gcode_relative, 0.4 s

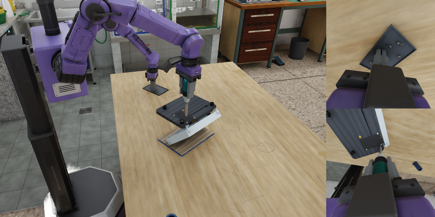R 470 -438 317, -4 0 -100, 17 -98 -1, 35. L 576 165 18, 0 1 -100, 62 78 1, 2. Base. Camera 7 -1210 827, 35 76 -55, 90 -43 -1

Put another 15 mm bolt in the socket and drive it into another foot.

T1 G91 G1 X-8.8 Y71.0 Z8.9 A0.0 B0.0 C0.0 S0.6
T2 G91 G1 X-24.0 Y-16.1 Z44.5 A-7.4 B0.2 C-10.2 S0.0
